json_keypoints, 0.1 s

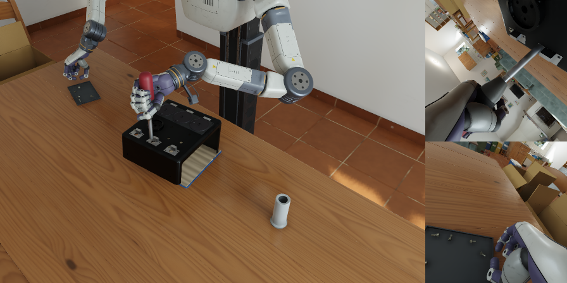R 486 -390 786, 10 14 -98, 80 -60 0, 3, tips 17 33 107, 18 60 108, 7 43 74, -10 40 66, -21 39 60. L 644 258 1028, 86 50 -6, -48 85 20, 0, tips 36 -59 105, 19 -34 73, 5 -34 74, -9 -29 71, -21 -27 70. Base. Camera 1078 919 1611, -55 -50 -66, -67 74 0
{"right": {"points": [473.0, -406.9, 903.9, 476.3, -383.0, 785.8, 494.9, -397.1, 785.8], "thumb": [17.3, 33.5, 106.8], "index": [18.2, 60.2, 108.0], "middle": [6.5, 43.5, 74.3], "ring": [-10.3, 40.1, 65.9], "little": [-21.1, 38.9, 59.7]}, "left": {"points": [540.1, 198.0, 1035.0, 638.7, 266.9, 1030.1, 648.4, 249.9, 1026.1], "thumb": [35.9, -58.8, 105.2], "index": [19.5, -34.1, 73.1], "middle": [5.3, -34.5, 73.5], "ring": [-8.8, -29.5, 71.3], "little": [-20.8, -27.3, 69.7]}, "base": [0.0, 0.0, 0.000]}

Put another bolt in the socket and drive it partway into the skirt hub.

{"right": {"points": [473.6, -406.8, 903.8, 476.8, -383.0, 785.7, 495.3, -397.0, 785.6], "thumb": [17.3, 33.6, 106.8], "index": [17.6, 59.8, 107.9], "middle": [6.4, 43.1, 73.6], "ring": [-10.4, 40.0, 65.8], "little": [-21.7, 38.9, 59.1]}, "left": {"points": [539.9, 196.8, 1037.5, 638.7, 265.5, 1033.2, 648.4, 248.4, 1029.1], "thumb": [34.0, -70.5, 98.6], "index": [20.8, -44.1, 57.1], "middle": [6.2, -42.7, 50.6], "ring": [-10.6, -41.6, 46.3], "little": [-22.6, -40.2, 44.7]}, "base": [0.0, 0.2, 0.000]}
